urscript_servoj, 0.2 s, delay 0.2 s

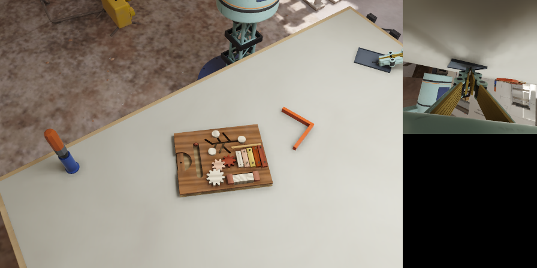R joints -34 88 63 -18 97 -9, 599 264 30, -57 -73 -37, 79 -61 0, 3. Torso joints 295. Base. Camera 1098 -937 1103, -47 29 -83, 54 84 -1
servoj([-0.5879, 1.5316, 1.1004, -0.3070, 1.6886, -0.1612])
rq_move(251)
set_torso([0.295])
set_base([0.000, 0.000, 0.0000])

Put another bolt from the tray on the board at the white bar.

servoj([-0.5878, 1.5278, 1.1045, -0.3069, 1.6875, -0.1609])
rq_move(237)
